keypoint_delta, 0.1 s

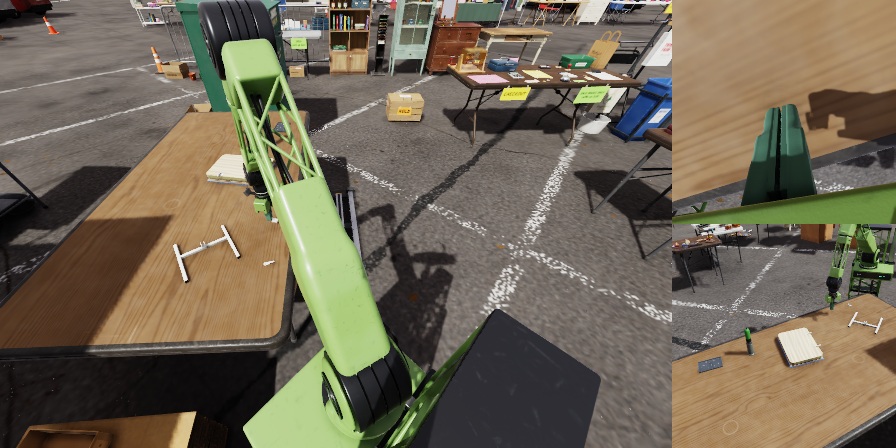R -284 755 785, -1 100 0, 12 0 99, 0. Base. Camera 790, 0 70 71, 100 0 0

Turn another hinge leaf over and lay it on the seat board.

R500501501501500504500500495 B518485491
